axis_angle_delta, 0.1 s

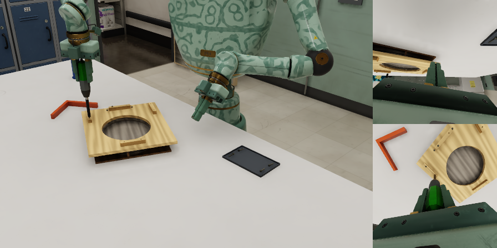R 495 -294 962, -1 0 -100, -15 99 0, 30. L 390 57 845, 63 -28 -72, 53 83 14, 2. Base. Camera 1433 482 1402, -81 -36 -46, -40 91 0

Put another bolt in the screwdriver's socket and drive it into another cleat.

right position: 0.0 0.0 -0.4; rotation: 0.33 -0.94 -0.03 0.3; gripper: 1.6
left position: -0.2 -0.8 0.2; rotation: 0.10 -0.85 -0.52 2.5; gripper: 0.0
